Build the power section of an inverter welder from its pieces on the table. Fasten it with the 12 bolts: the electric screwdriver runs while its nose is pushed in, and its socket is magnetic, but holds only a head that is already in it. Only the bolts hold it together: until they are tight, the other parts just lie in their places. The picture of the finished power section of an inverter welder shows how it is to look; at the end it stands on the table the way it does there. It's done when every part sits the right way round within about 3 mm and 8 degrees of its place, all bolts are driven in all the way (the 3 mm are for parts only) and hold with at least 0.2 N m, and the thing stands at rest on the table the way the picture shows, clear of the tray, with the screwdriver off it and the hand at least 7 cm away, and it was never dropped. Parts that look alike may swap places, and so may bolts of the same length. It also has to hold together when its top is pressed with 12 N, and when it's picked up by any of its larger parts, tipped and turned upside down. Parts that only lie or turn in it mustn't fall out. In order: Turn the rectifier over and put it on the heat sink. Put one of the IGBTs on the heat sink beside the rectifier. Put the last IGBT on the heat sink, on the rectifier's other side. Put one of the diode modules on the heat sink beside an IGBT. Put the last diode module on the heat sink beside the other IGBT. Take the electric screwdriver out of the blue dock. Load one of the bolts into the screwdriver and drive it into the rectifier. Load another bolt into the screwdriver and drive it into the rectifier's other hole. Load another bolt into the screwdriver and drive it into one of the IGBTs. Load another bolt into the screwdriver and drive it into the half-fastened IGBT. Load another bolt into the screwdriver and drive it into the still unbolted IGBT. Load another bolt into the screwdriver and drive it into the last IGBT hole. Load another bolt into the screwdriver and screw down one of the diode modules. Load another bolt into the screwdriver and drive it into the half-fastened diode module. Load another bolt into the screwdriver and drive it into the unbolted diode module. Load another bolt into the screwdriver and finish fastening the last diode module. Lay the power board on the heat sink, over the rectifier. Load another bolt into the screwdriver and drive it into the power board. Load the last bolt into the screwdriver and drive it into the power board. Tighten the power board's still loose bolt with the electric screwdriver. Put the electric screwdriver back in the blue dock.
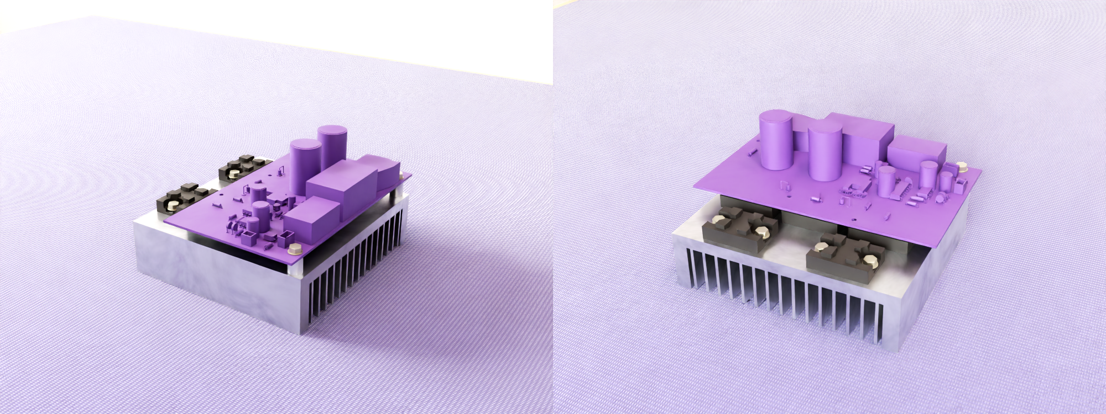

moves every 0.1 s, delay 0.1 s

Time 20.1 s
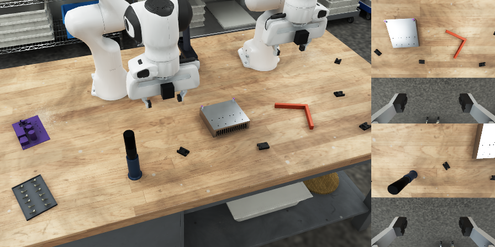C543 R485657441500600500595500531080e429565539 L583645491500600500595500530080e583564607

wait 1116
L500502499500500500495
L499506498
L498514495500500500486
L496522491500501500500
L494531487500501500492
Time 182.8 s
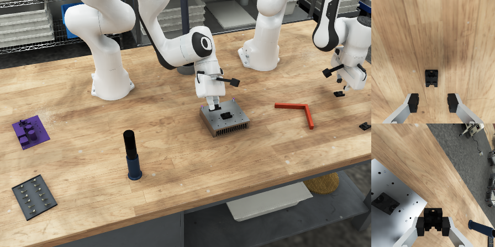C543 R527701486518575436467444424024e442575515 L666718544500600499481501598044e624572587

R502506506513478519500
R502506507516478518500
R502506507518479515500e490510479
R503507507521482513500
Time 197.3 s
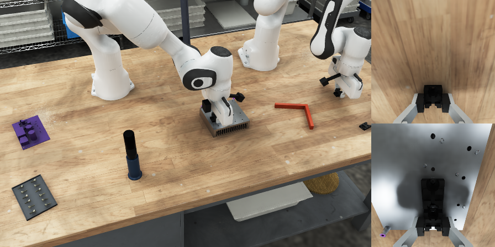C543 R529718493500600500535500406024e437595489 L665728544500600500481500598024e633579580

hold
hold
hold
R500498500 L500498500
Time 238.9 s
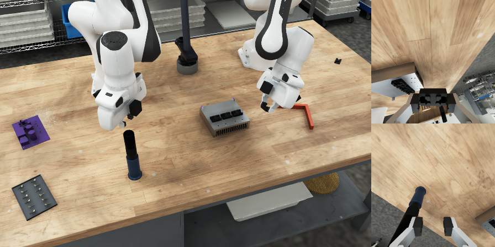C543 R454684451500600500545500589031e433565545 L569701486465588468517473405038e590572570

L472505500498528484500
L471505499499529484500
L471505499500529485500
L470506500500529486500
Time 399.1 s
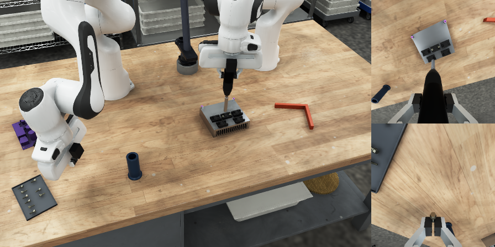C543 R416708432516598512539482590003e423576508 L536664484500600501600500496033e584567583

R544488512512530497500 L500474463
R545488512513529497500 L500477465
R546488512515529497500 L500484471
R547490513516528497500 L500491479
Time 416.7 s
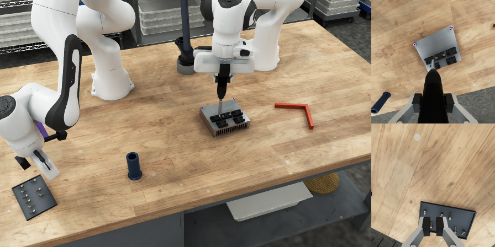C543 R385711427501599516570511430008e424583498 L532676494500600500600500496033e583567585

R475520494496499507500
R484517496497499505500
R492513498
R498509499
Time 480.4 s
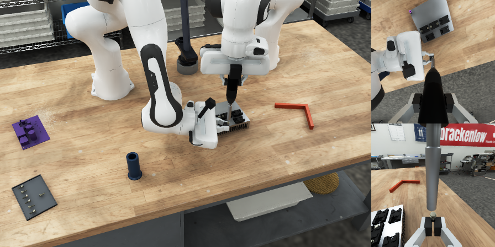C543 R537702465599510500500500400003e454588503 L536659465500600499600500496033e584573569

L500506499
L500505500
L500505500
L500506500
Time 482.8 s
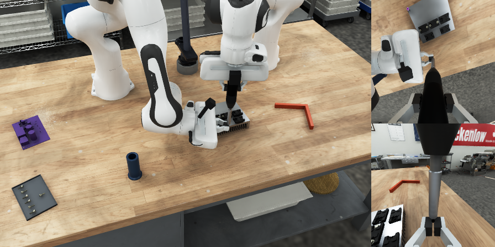C543 R537702466599511500499500400003e454588503 L536663464501600500600499496033e584573568

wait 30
R500499500500500499514
R500499500500500499513
hold
hold
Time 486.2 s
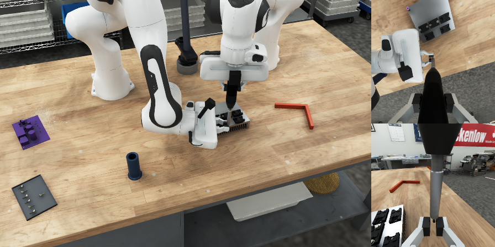C543 R537702466600510500500500400015e454588503 L536662464501600499600499496033e584573568

hold
R499499499 L500500501
R496499499 L500499501
R491498499499500501500 L500496502
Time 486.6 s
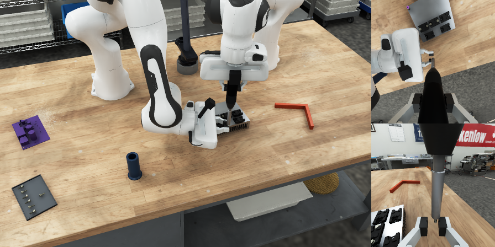C543 R537702465600509499499500400016e453588503 L536663464500600499600500496033e584573568

R485499500499500502500 L501493501
R480498498497499504500 L503491505
R474498495494499506503 L506493511
R469495491490498509500 L509496519
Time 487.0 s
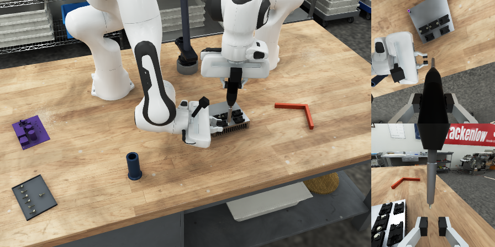C543 R530701465599514500500497400016e451586504 L537661466500600499600500496033e584573570

R465494489488496512497 L512500526499499500500
R462493487485495515497 L515505533
R459494485482494517500 L516507538
R456494484480492518497 L517508539
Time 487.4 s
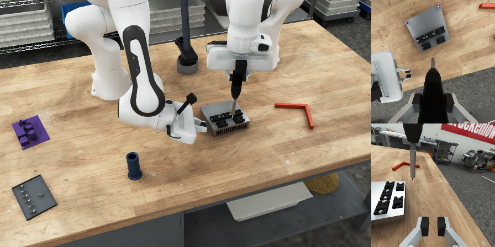C543 R513698459594534501510475404016e443577512 L543662480500600498600500496033e585567584

R455494483479490519497 L518509539500500500500
R455496483478488519497 L519511537499500500500
R456497484478486518500 L518512535
R455498483478484517500 L514513528
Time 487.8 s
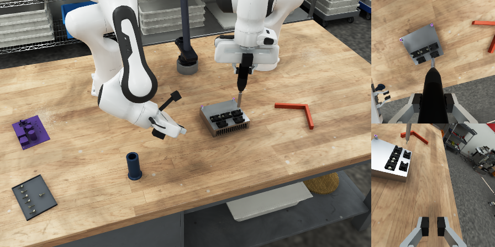C543 R497697453584554501530454416012e438573517 L550666494499600496600500496033e585565596

R455498482478482517500 L509514520
R454500482478480517500 L505515512
R454500482479479516500 L502514506
R455501483480478514500 L500511503
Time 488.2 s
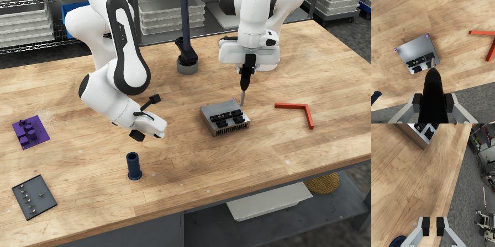C543 R475696445567574501565442451010e432570521 L553673501500600497600500496033e585564601

R457503485481477514503 L499508501
R458505487482475513500 L499504500
R459505487483474513500 L500503500
R459506486484474512497
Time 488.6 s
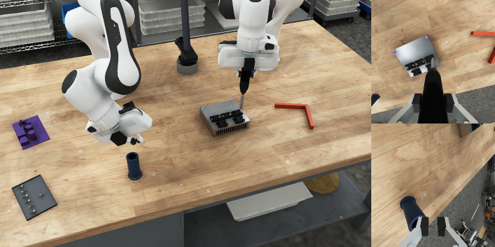C543 R460697440554584501584447488013e430570521 L553676502500600497600500496033e585564600

R461507486485473511500
R461507487486472511500
R461506487487471510500
R462507487488470509500
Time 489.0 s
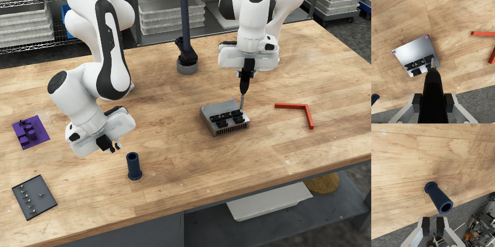C543 R441700434538593501585465539010e428571517 L553676502500600497600500496033e585564599

R464509487489470509500
R464508487490470509500
R464509487491470509503
R465508487491470508500
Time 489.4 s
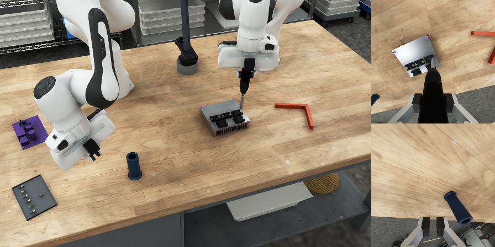C543 R426703428526597501561483577011e427574512 L553676502500600497600500496033e585564599

R467509488492469507497
R468508488494469507497e499508486
R469509489495469507500
R469510488495469506500
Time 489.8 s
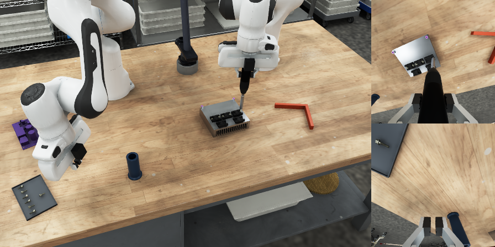C543 R414706424517599501526494596007e426576507 L553676502500600497600500496033e585564599

R469511488495469506500
R470510489496469505500
R469509489497469505500
R470511490497469505500
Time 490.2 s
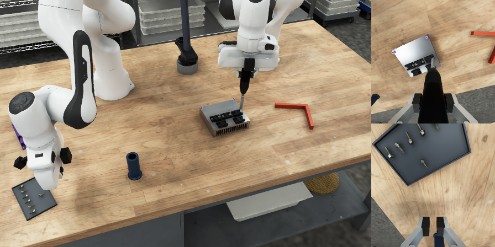C543 R401711419509600501480501598010e423580501 L553676502500600497600500496033e585564599

R473512490498469505503
R476513491498473504500
R481515493499478503500
R486515495499485502497
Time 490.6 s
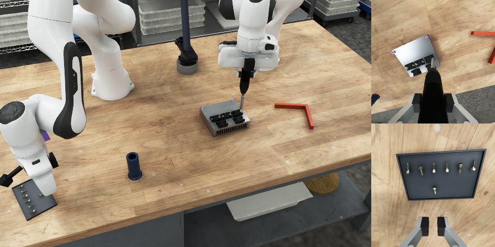C543 R389717415501600501438500578013e418586494 L553676502500600497600500496033e585564599

R492514497499491502500
R495510499499496501500e501507493
R498508500
hold
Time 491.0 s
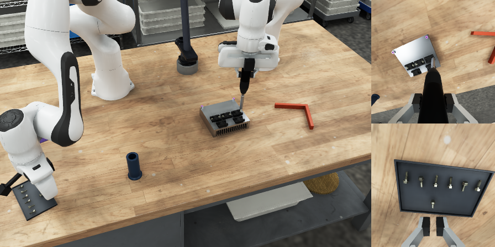C543 R387721414500600500431500572009e417590491 L553676502500600497600500496033e585564599

hold
hold
R500500500
hold
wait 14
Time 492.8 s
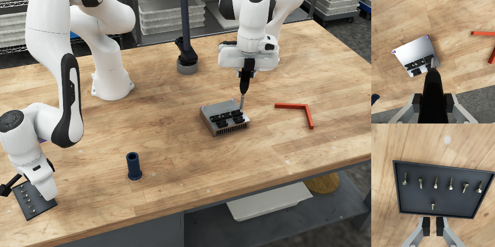C543 R387722414500600500431500573009e417590491 L553676502500600497600500496033e585564599

hold
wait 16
R500501500
R500504500 L500500499
R500508500
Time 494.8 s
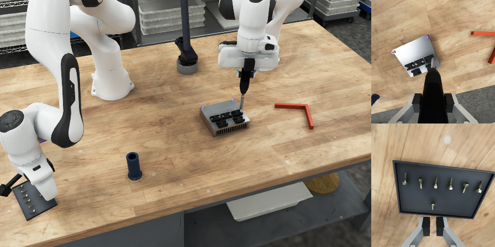C543 R387722414500600500431500573009e417590491 L553676502500600497600500496033e585564599

R500511500 L500501500
R500511500500501500500 L500502500
R500509500 L500503500
R501507500 L500502500
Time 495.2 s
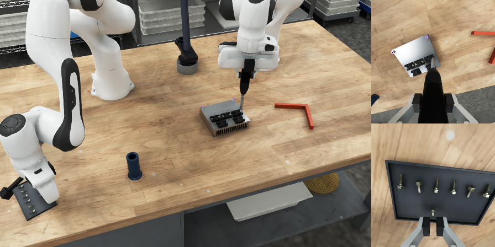C543 R387726414500600500432500573009e416593489 L553677501500600497600500496033e585564598

R501504501 L499502501
R500502500 L499503501
R499501500 L500504500
L500503500
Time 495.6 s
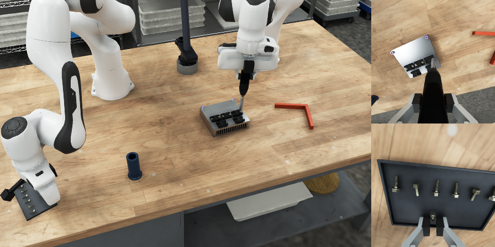C543 R387728414500600500432500573009e416594488 L553679502500600497600500496033e585564597

L500502500
hold
L500501500
hold
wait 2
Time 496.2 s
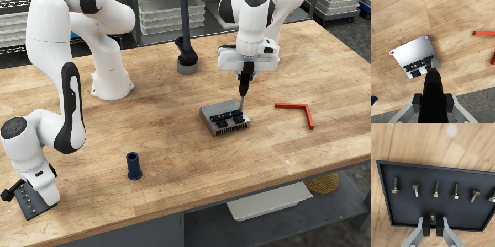C543 R387728414500600500432500573009e416594488 L553679501500600497600500496033e585564597

hold
R500501500
L500502500
L500504500
R500501500 L500506500
R500501500500500500497 L500506500
L500506500
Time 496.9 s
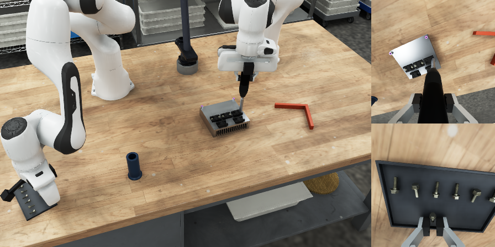C543 R387728414500600500432500573009e416594488 L553680501500600497600500496033e585565596

L500506500
hold
R500501500500500500497
L500506500
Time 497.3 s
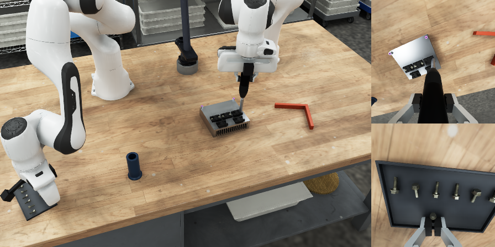C543 R387728414500600500432500573003e416594488 L553680501500600498600499496033e585565596

hold
R500501500500500500507 L500506501
L500506501
L500506501
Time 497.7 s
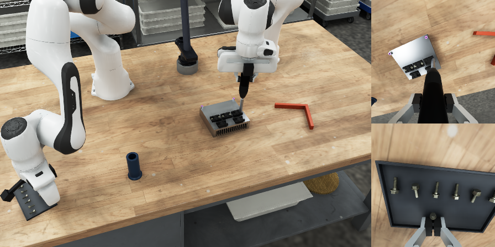C543 R387728414500600500432500573003e416594488 L553681501500600497600499496033e585565595

R500500500
R500498500
R500495500 L500506501
R500490500
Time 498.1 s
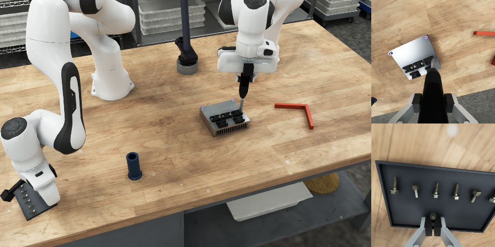C543 R387728414500600500432500573003e416593488 L553681501500600497600499496033e585565595

R500487500
R500486499 L500506500
R500488500
R500491500
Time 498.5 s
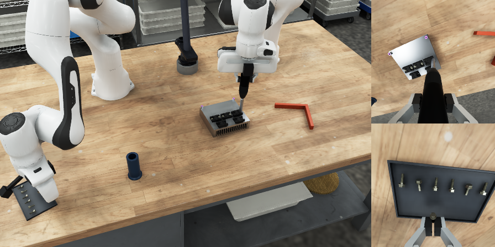C543 R387723414500600500432500573003e417590491 L553681501501600498600499496033e585565595

R500495500
hold
L500505501
hold
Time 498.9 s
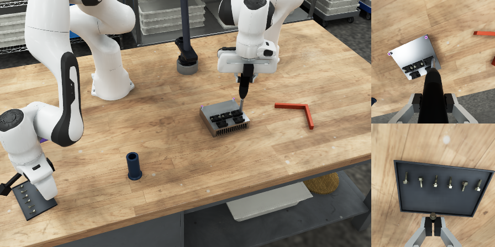C543 R387721414500600500432500573003e417589492 L553681501500600497600499496033e585565595

hold
hold
hold
hold
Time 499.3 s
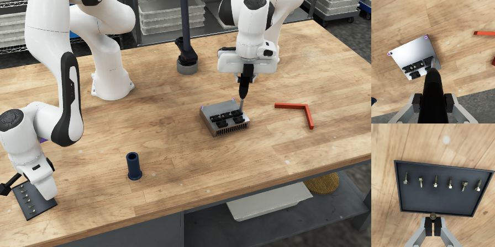C543 R387721414500600500432500573003e417589492 L553682501500600497600500496033e585565595

hold
hold
hold
hold
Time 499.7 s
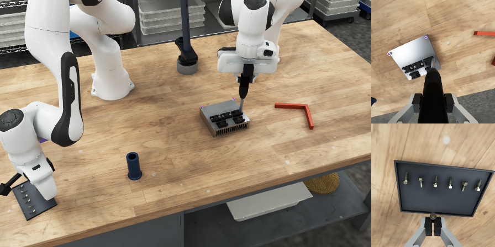C543 R387721414500600500432500573003e417589492 L553682501500600497600500496033e585565595

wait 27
R503498501501502500500 L500503500
R507495502502504499500 L500502500
R514489504503508497500 L500499501
R520485506504513496500 L500495501
